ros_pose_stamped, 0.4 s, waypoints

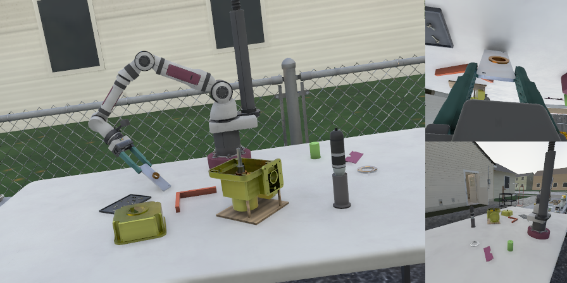R 151 -310 839, 36 62 -70, -86 50 0, 46. Camera 1689 -28 1258, -97 -2 -23, 2 99 -14
pose: {position: {x: 0.1510, y: -0.3105, z: 0.8387}, orientation: {x: -0.459, y: 0.800, z: 0.193, w: 0.334}}
gripper: {position: 0.0462}

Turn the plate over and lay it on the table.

pose: {position: {x: 0.1439, y: -0.3215, z: 0.8164}, orientation: {x: -0.484, y: 0.840, z: 0.126, w: 0.211}}
gripper: {position: 0.0437}
